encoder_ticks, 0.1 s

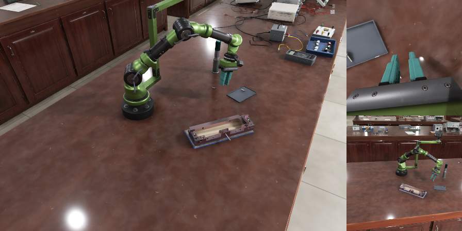R joints -35 45 23 75 -53 94 -120, 333 333 857, -3 -27 -96, -44 -86 25, 24. Camera 727 -774 1572, -42 65 -63, 85 53 -2
1652,2557,2315,2899,1449,3118,686,24

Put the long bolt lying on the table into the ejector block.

1672,2548,2368,2947,1500,3015,691,24
